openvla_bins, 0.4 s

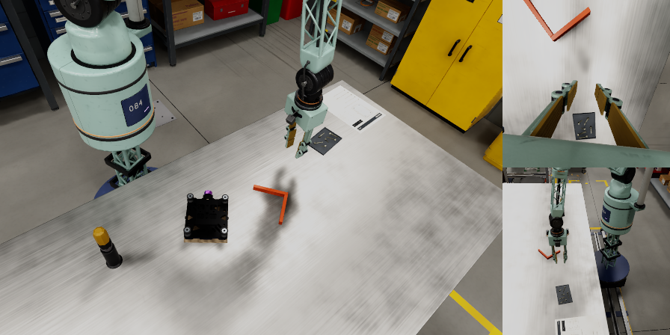R 167 -78 1264, -6 57 82, -58 -69 44, 48. Base. Camera 1011, 9 -64 -76

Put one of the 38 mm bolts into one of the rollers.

173 104 162 126 109 112 159 128 128 128
